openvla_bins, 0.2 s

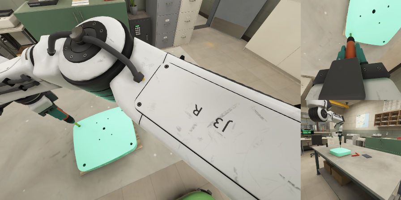R -392 60 443, 0 56 83, 77 53 -35, 30. Base. Head -20 56. Camera 1376, 0 -56 -83

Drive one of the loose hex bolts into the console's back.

128 129 128 128 128 128 3 128 128 128 128 128
